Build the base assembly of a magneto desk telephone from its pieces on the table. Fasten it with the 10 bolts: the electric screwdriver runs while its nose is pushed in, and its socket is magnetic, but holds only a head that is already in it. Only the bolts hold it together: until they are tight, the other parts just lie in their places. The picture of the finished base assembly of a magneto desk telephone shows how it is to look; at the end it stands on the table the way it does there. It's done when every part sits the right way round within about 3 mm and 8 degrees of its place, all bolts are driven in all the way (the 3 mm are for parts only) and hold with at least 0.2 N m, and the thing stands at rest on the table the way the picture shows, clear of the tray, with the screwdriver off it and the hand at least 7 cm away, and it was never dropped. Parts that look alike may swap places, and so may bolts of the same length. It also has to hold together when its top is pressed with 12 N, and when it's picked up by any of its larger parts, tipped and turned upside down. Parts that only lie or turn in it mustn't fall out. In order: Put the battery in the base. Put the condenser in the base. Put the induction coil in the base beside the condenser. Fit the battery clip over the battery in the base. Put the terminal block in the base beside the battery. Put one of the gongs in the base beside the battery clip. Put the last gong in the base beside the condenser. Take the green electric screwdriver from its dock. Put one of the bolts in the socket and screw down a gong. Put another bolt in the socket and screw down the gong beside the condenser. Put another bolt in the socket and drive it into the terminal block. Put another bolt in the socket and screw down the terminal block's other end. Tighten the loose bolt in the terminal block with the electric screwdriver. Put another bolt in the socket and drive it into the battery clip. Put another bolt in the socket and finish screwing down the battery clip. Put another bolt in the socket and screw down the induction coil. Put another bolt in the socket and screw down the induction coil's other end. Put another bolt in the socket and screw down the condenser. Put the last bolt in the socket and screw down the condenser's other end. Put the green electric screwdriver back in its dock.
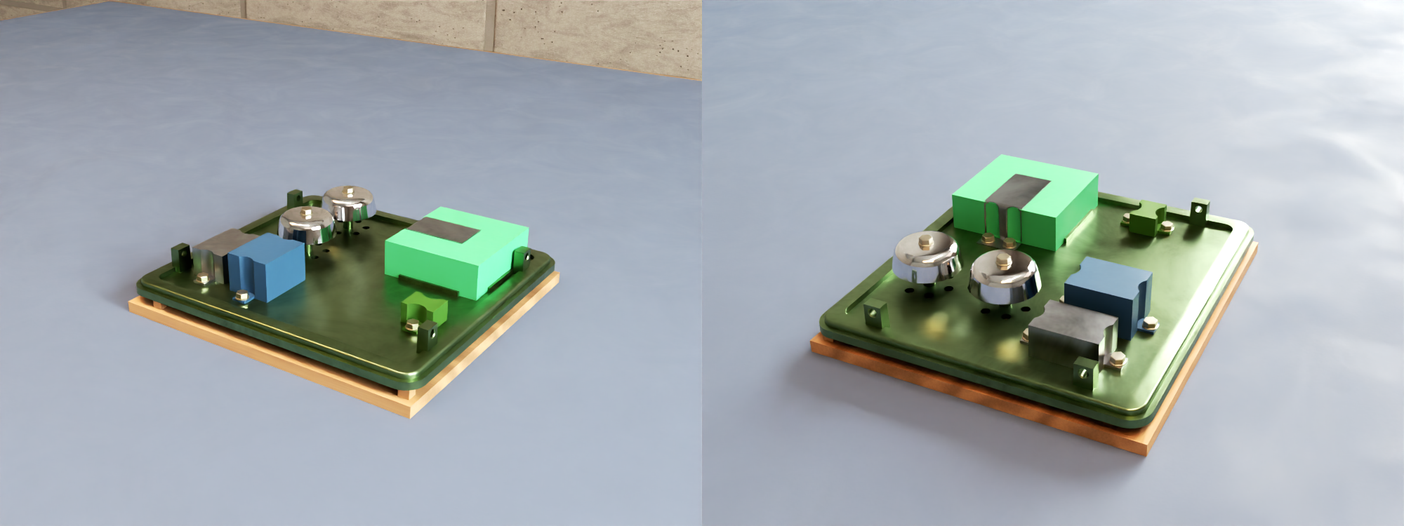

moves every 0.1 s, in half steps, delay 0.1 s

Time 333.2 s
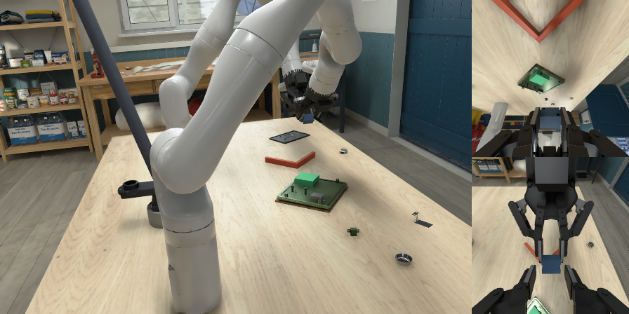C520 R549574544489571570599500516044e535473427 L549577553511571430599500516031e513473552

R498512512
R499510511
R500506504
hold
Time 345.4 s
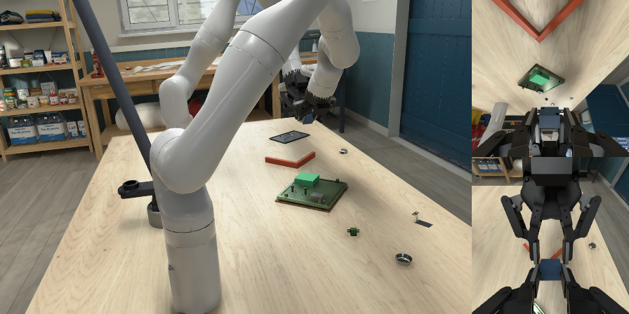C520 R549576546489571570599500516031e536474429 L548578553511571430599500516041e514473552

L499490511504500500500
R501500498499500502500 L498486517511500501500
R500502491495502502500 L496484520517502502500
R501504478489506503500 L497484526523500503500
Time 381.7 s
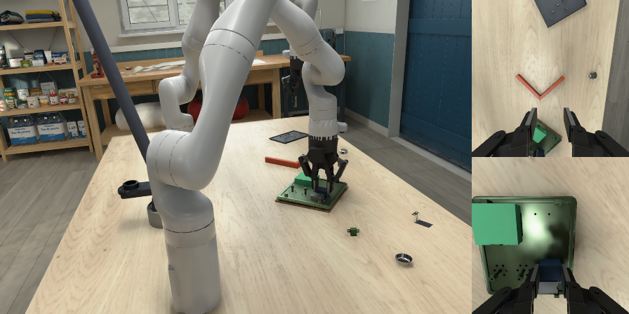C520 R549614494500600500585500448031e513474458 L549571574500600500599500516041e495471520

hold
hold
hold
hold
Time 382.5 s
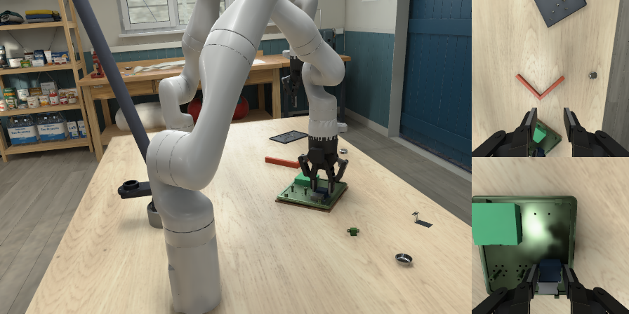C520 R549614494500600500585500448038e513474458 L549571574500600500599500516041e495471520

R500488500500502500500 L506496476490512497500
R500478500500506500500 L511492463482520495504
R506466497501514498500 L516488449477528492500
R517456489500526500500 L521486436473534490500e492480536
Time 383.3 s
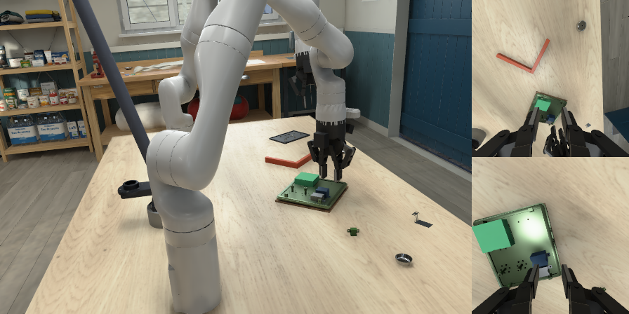C520 R557601489501600500560499420034e509468453 L555567552505595469597488478034e492463533

R575478449501572503500 L520484425468534478500
R579490447500572500500 L521488423469534477500
R579500447500572500500 L522488425470532475500
R578508449500572500500e538530514 L522488425469532472500e520506518
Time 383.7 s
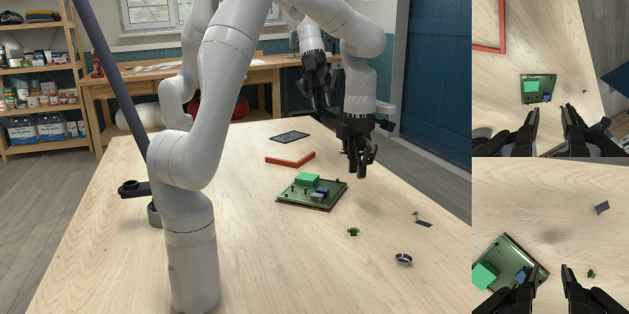C520 R573596478500600500511500401034e515471452 L560564536509585448585466459034e494463538

R579518447500572500500 L524488429470530470500
R574524451500572500500 L525488427471528469500
R569532453499570502500 L525488425471526469500
R560540460500566500500 L522488425471524466500e528516506
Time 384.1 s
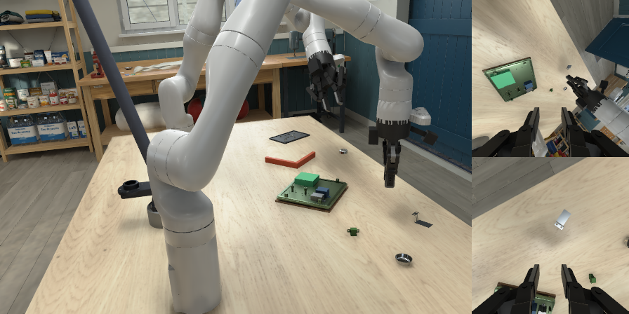C520 R587600468500600500464500407034e523477454 L564562522511572431568444452034e498464541

R549546467500558500500 L520490425472522464500
R532544479500546500500 L521488423472522463500
R520534488500532500500 L523490424472520463500
R510522494499518497500 L522488425471516462500e540530494
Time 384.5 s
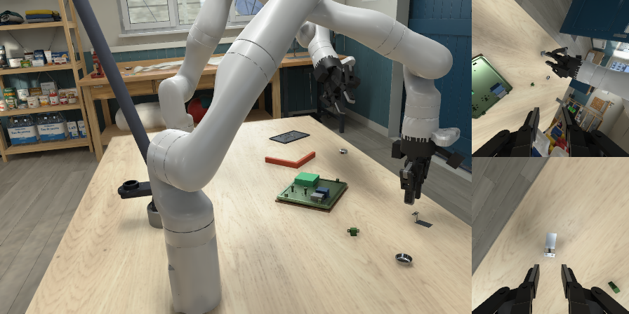C520 R598609461499600500428499430034e532487457 L569559506513554417542421456034e504468542

R504512497 L519490431472514463500
R500504500500502500500 L518492441478512465500
R500500500500500500500 L516494454481508472500
L510496469485504481500
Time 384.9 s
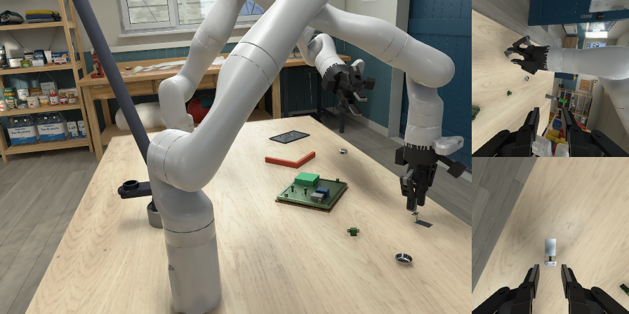C520 R599612461499600500423499437034e534489458 L573556490514532406511405469034e513475540

L503500481492502489500
L502502492
L501500498498500499500
L500500500
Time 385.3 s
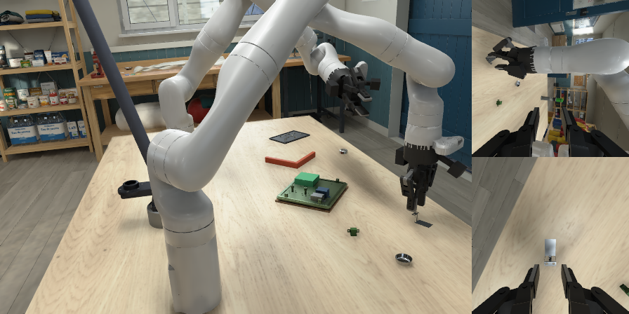C520 R599612460500600500423500436034e533489458 L574556486515526405504404474034e514477540

hold
hold
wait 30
R500504500
R499506502
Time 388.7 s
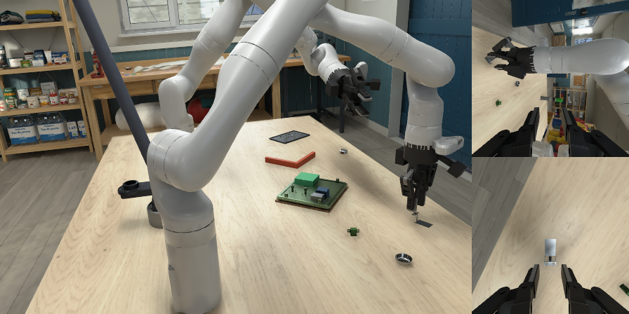C520 R599612461500600500423500436034e533489458 L574556486515526405504403474034e514477540

R499512502
R499514502
R500518500500502500500
R501516498
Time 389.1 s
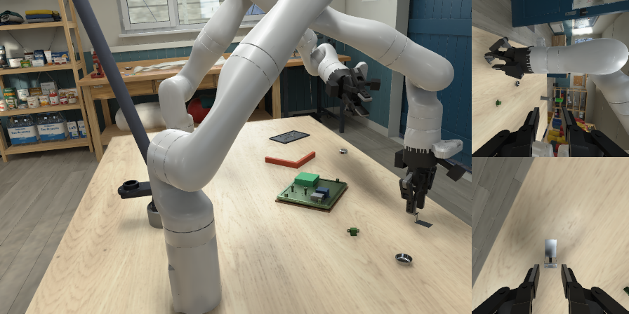C520 R599615461500600500423500437034e534490458 L574556486515526405504403474034e514477540

R500512500
R500506500
hold
hold
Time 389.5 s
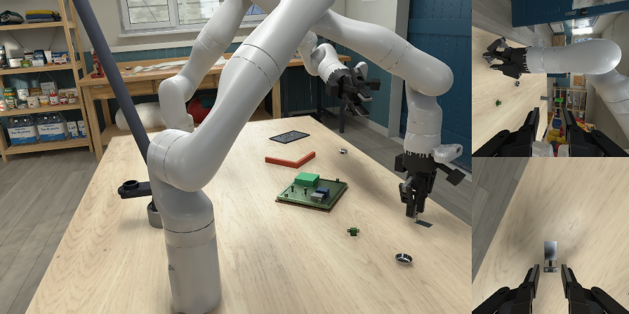C520 R599616461500600500422500437034e535491458 L574556486515526405504403474034e514477540

R499500502500500500482
hold
hold
hold
hold
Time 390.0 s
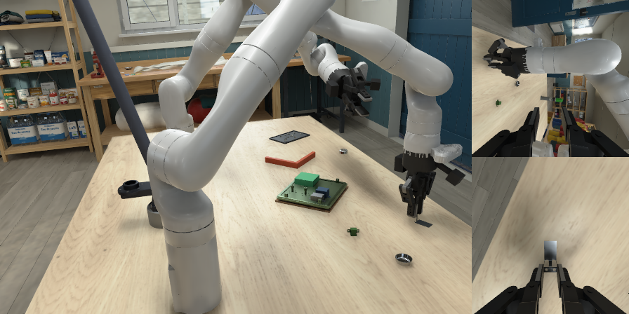C520 R599616461500600500422500437020e535491459 L574556486515526405504403474034e514477540

hold
R500500500502500501494
hold
R500500500500500500500
hold
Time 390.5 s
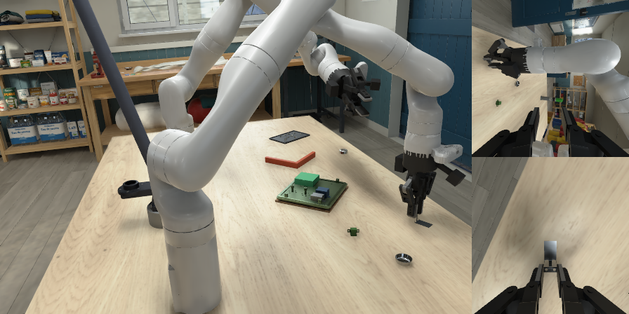C520 R599616461499600500422500437020e535491458 L574556486515526405504403474034e514477540

hold
hold
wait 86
R500498500 L501504498497498505500
R500494500 L501508498495496513500
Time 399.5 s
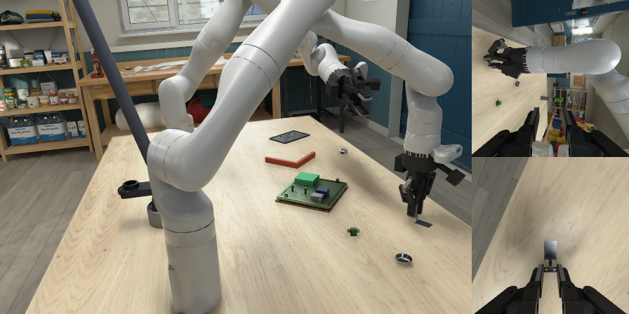C520 R599616461500600500422500437020e535491458 L574556486515525404505403475034e515477540

R500484500504500500500 L502518496489494526500
R500476500511500501500 L503526495483492536500e533534502
R498470499517500502500 L505536491479492548500
R496466498524500506500 L507540488476490553500
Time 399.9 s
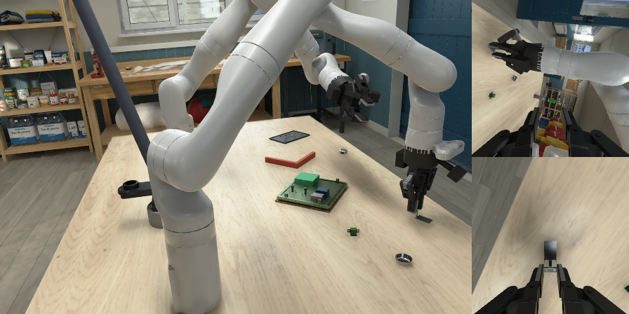C520 R599613461499600505422503437020e535488456 L575560485515520403526405484034e519481540

R496462500531500505500 L509544484476490557500
R492462498537500506500 L509542482476492557500
R488464501539500507500 L510536478475494555500e543560505
R489462499540500506500 L509534475476496553500
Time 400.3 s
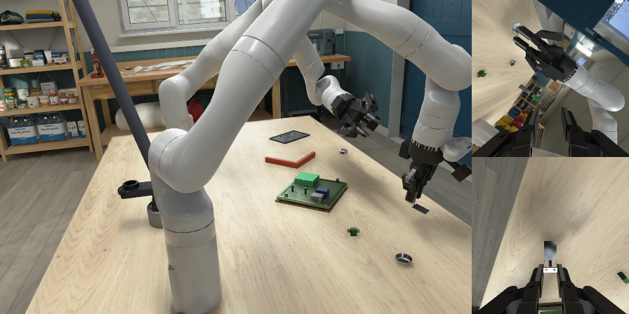C520 R597605461495596527422514439020e538481442 L577569482515509402563423502034e528492542

R487462500540500506500e520486425 L505528473480498546500
R487464500539500507500 L507518479485498537500
R483464502541500508500 L505508482490498522500
R481466501541500508500 L503504486494500511500
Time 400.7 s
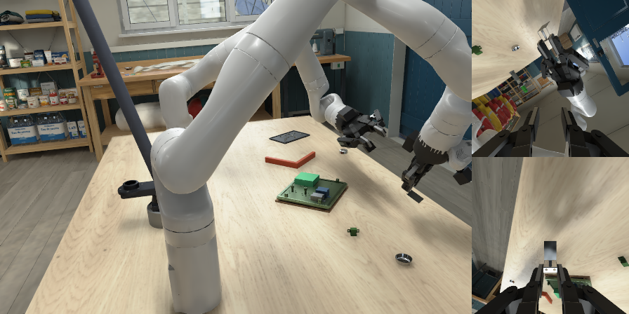C520 R595597461491585553421526444020e542478426 L578574477515500401584447512034e535502543

R481468501540500506500 L499502493498500504500
R481470501540500506500 L499502497
R481468501539500507500
R482468499541500508500
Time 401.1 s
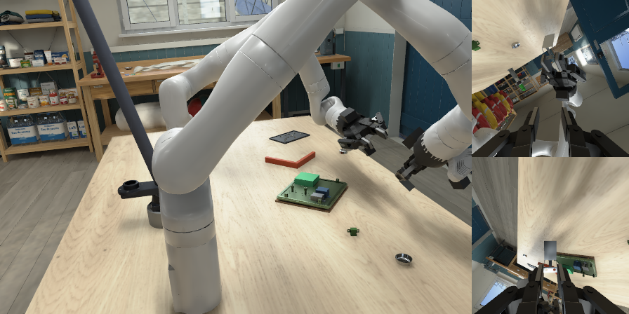C520 R591590461488566574420538453020e546479411 L578574475515499401585450513034e536503543

R481468501541500508500
R479470500539500507500
R478468502539500507500
R479470500539500507500
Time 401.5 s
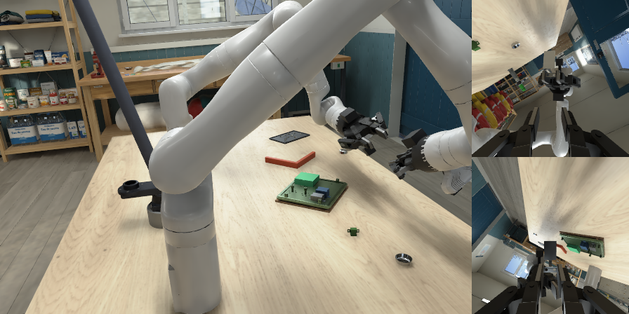C520 R587583462486542589418545465020e552485399 L578574475515499401585449513034e536503543

R479472500539500507500
R480474503539500507500
R482476504536500506500
R486482501531500505500
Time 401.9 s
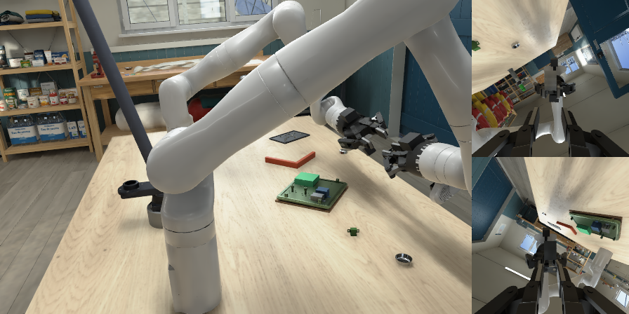C520 R583577462485516598416549479020e557494389 L578574475515499401585449513034e536503543

R488488501523500503500
R491494500516500504500
R495496502
hold
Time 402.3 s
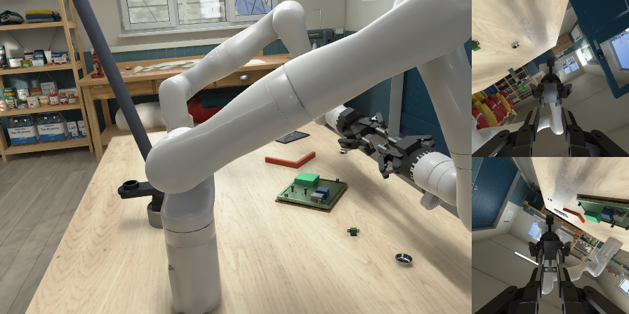C520 R580574462484500599414550487020e562502383 L578574475515499401585449513034e536503543

hold
hold
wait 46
L499500497
L500502496
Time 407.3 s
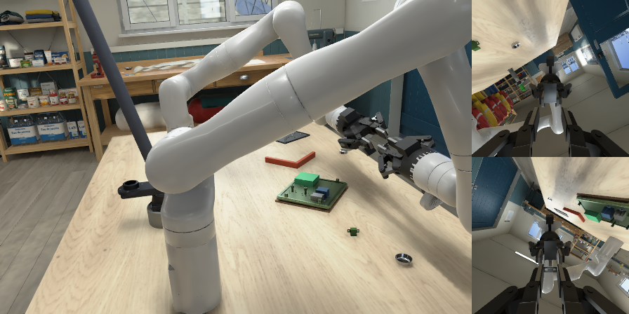C520 R580574462484500599414550486020e562502383 L578574475515499401585449513034e536503543

L501500489
L503500486501498503500
L502500483
L502500483
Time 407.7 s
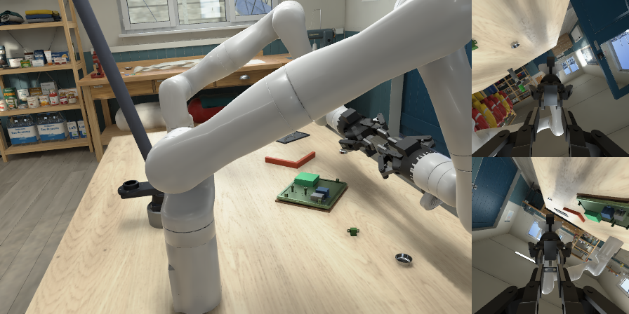C520 R580574462484500599414550486020e562502383 L578574473515500401586450514034e535503542

L502500483
L501500485
L501500489e496500486
L501500494
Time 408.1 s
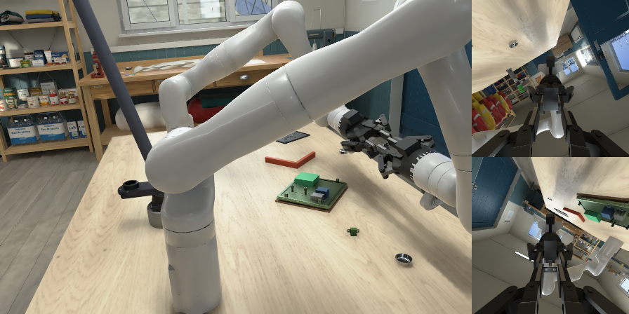C520 R580574462484500599414550486020e562502383 L579574470516500401586450514034e535503540

hold
L502500501
L500500500500500500482
hold
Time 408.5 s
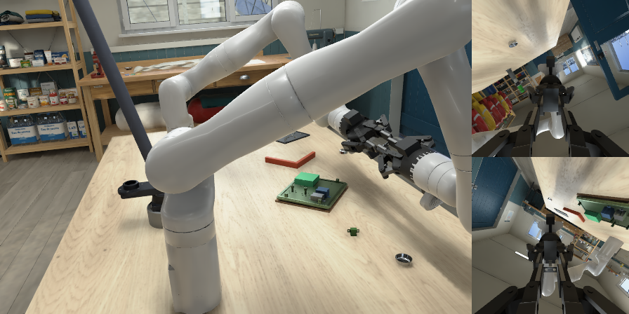C520 R580574462484500599414550486020e562502383 L579574469516500401586450514034e534503539

hold
L500500500
hold
L500500500500500500494
hold
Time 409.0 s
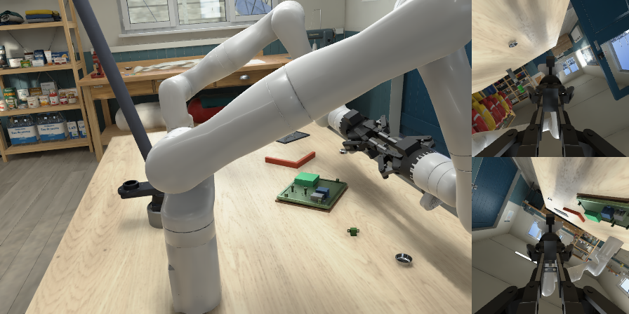C520 R580574462484500599414550486020e562502383 L579574469516500401586450514020e534503539

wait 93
R500500500500500500514
R500500500500500500510
hold
hold
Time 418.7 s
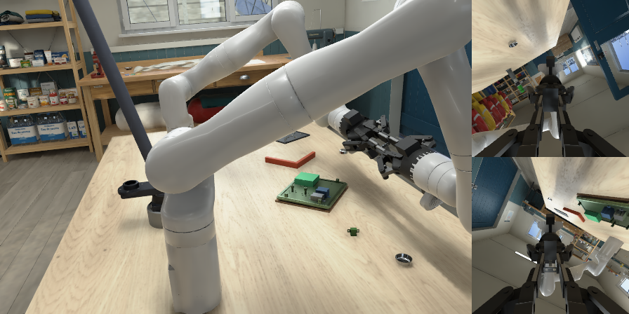C520 R580574462484500599414550486036e562502383 L579574469516500401586450514020e534503539

hold
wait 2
R501500498
R501500494
R500500487496500498500
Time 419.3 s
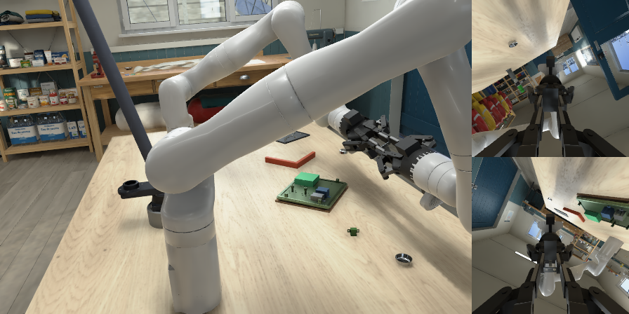C520 R580574462484500599414550486031e561502383 L579574469516500401586450514020e534503539

R501500482489500499500
R502496479481500497500e475454516 L497502505504500500500
R502496479473500495500 L493504510511500501500
R499496481467500494500 L484506517518500501500
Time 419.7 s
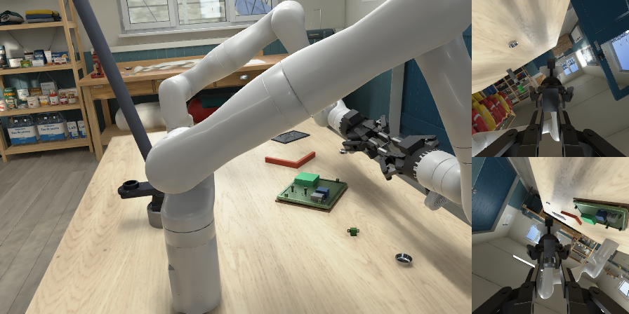C520 R581574458485510598415550482031e557494385 L579575470516502401586450513020e533501539

R496498482463500494500 L475508521525502500500
R493496483462498495500 L469514529531500501500
R493496480462500495500 L466516534535502503500
R492496482461500493500 L464516537538502502500
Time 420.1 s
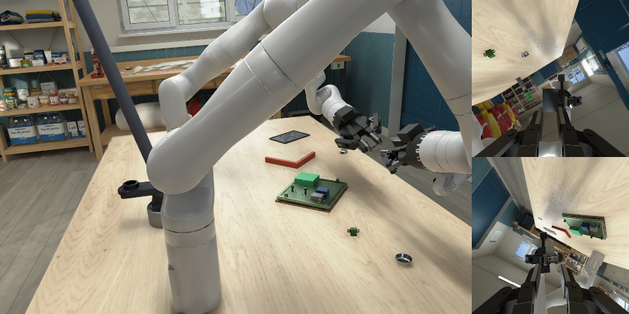C520 R580573454485536592417546469031e546479392 L573577475516520403586449503020e525490537

R492496482461500493500 L463516539538502502500
R491496484460498494500 L461516538538502502500e437442478
R490498485460498494500 L460520537539504503500
R490496485461500493500 L460520536539504503500
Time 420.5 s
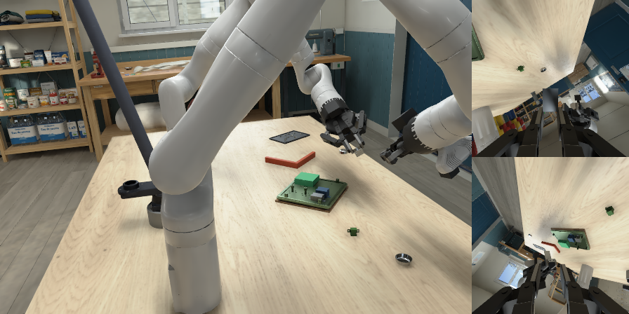C520 R578573451487558581419541458031e536469399 L566580482514542410587451491020e516480535

R489496483461500493500 L461520534539502503500
R488496484460500494500 L461520534538504502500
R490496485460498494500 L461520534538504502500
R490496485460498494500 L462524536539504503500
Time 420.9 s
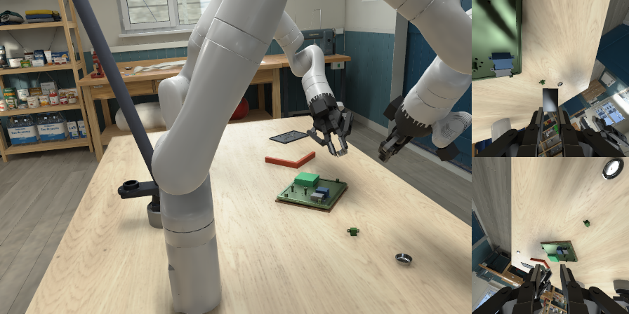C520 R575572447491580559420530447031e520459410 L557585491512567427587457475020e500469530

R490498485460500494500 L461524534538504505500
R487498486460500494500 L464526533538504505500
R487498486460498494500 L464528533538504505500e450490462
R489498487461498493500 L464530533538504505500
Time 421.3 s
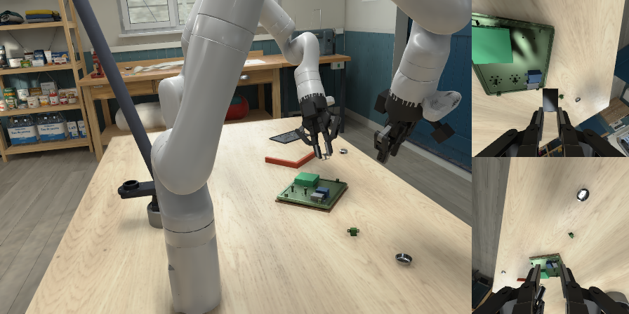C520 R573572443495594534421517440031e509455417 L549590499508584447587468463020e489465525

R489498487463500494500 L467532532538504505500
R490500490464500494500 L469536529538506505500
R493500492468500496500 L470538527538506505500
R495500497477500497500 L474542523537504504500
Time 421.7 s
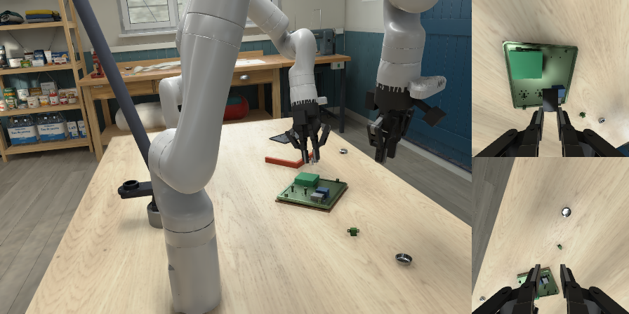C520 R571571441499600510422505438031e503454423 L542597506504596471587482453020e482467515

R497502496485500499500 L481544519537504504500
L486542513531504505500
L491536509523504503500e492544439
L493526505514502503500
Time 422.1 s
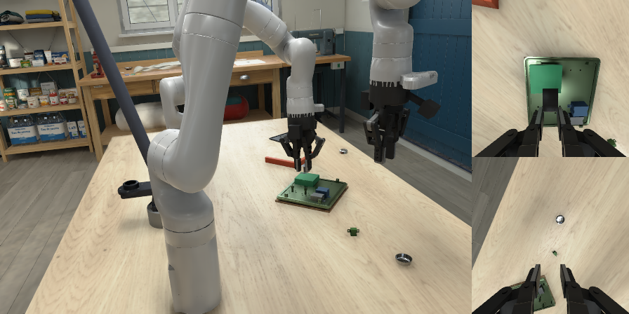C520 R571571440500600501422500437031e502454425 L539604509501600492586495449020e480472505

L495518502508502502500
hold
hold
hold
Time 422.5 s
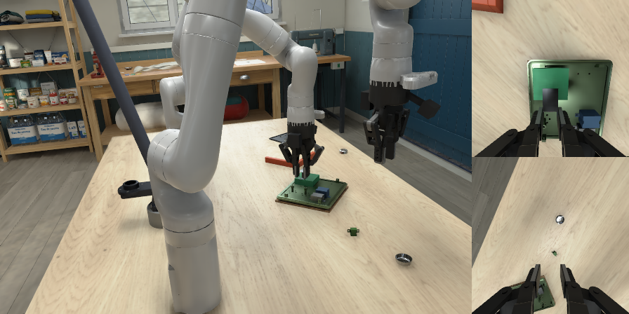C520 R571571440500600501422500437031e502454425 L538608510500600499585500447020e479477499

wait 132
L500504500
L500508500
L500512500502500501500
L500516500
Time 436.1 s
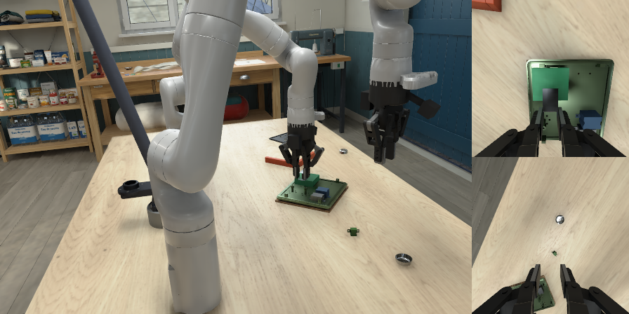C520 R571571440500600501422500437031e502454425 L538610510500600499585500447020e480478498

L500520500
L502520501500498500500
L502516501
L501512503
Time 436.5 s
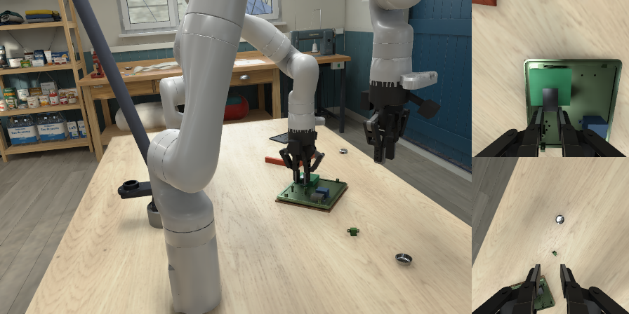C520 R571571440500600501422500437031e502454425 L538614510499600500585500448020e482480497

L499508502
L500506500
hold
hold
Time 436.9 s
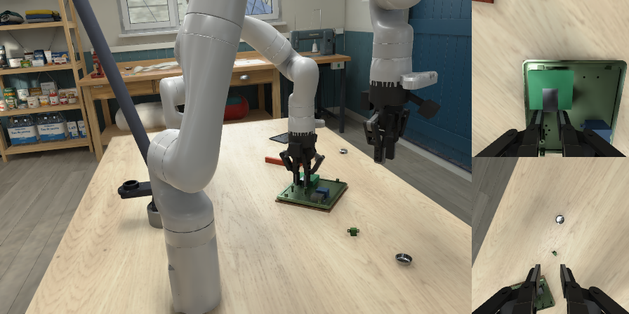C520 R571571440500600501422500437031e502454425 L538615510500600500585500448020e483481497

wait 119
L500502500500500500515
L500502500500500500506
hold
hold
L500498500
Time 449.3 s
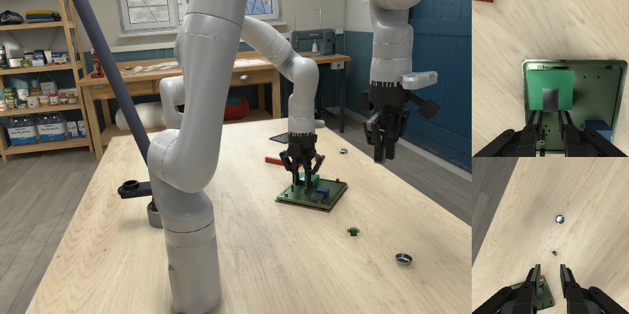C520 R571571440500600501422500437031e502454425 L538615510500600500585500448026e483481497

hold
hold
L497500496
L494498490
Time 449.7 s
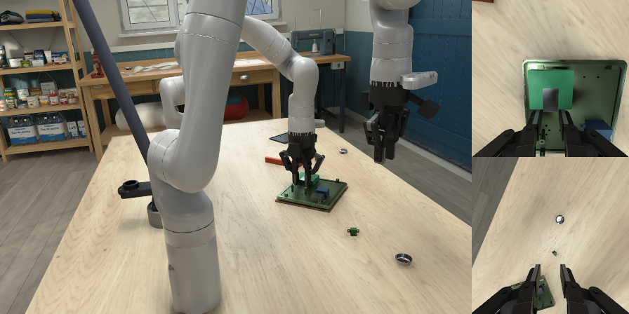C520 R571571440500600501422500437031e502454425 L538615510500600500585500448026e483481497

L493498487
hold
hold
L500500500500500500488
hold
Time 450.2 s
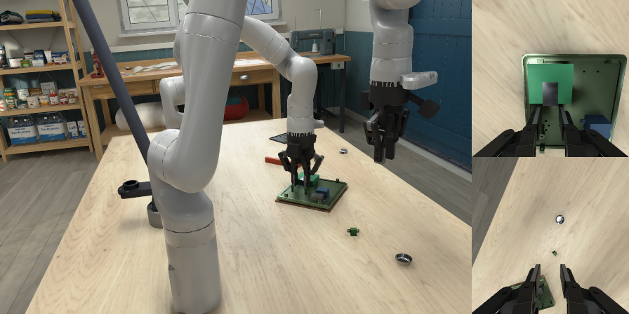C520 R571571440500600501422500437031e503454425 L537614508500600500585500448026e481481496

hold
hold
hold
hold
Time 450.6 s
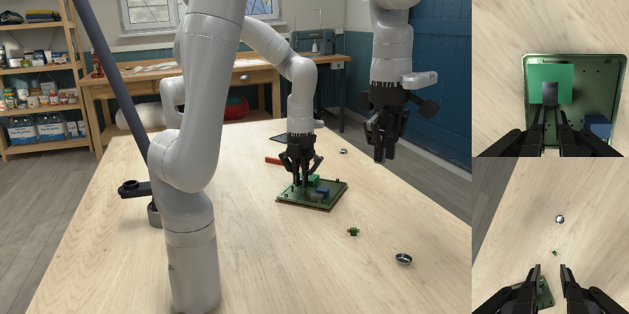C520 R571571440500600501422500437031e502454425 L537614508500600500585500448014e481481496

hold
L503500506
L508500515
L508500515
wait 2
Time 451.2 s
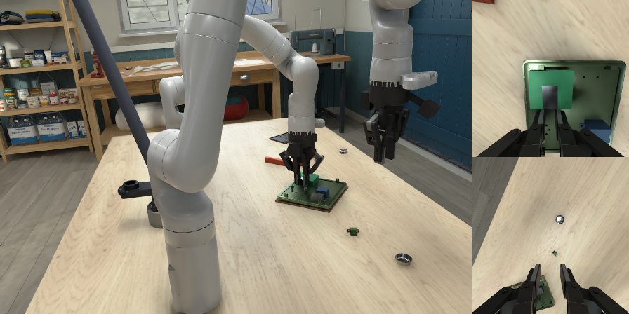C520 R571571440500600501422500437031e502454425 L538614510500600499585500448014e483480497

hold
L498500495
L493500487
L492500485
hold
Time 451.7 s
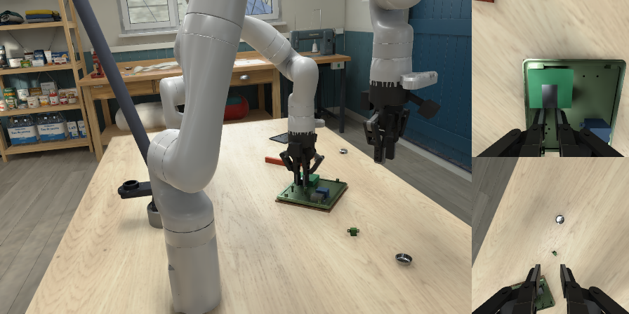C520 R571571440500600501422500437031e502454425 L538614509500600500585500448014e482481497

hold
hold
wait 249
L500498500
L500494500
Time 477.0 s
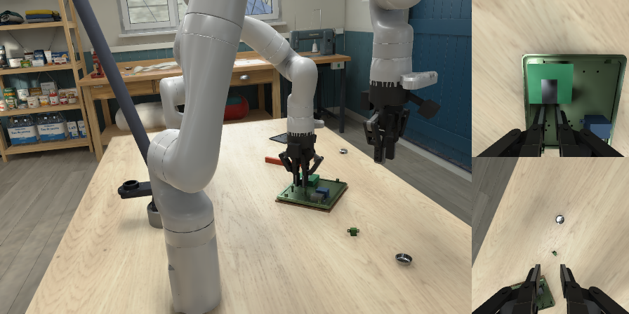C520 R571571440500600501422500437031e502454425 L537614508500600500585500448014e481481496

L500488500
L500478500
R503500499500498500500 L506468497500498500500
R507500495503496499500 L517456489500496500500
